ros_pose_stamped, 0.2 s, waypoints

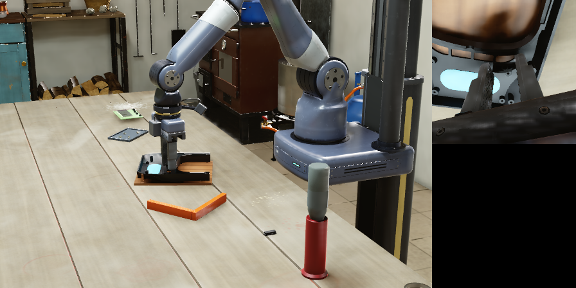R 509 33 45, 0 0 -100, -10 100 0, 28. Base. Camera 966 1583 604, -34 -89 -30, -94 35 -1
pose: {position: {x: 0.5091, y: 0.0333, z: 0.0446}, orientation: {x: 0.049, y: -0.999, z: 0.000, w: 0.001}}
gripper: {position: 0.0277}
base: {forward: 0.0000, left: 0.0000, turn_left: 0.000}

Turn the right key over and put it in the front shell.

pose: {position: {x: 0.5095, y: 0.0345, z: 0.0352}, orientation: {x: 0.065, y: -0.998, z: 0.000, w: 0.001}}
gripper: {position: 0.0259}
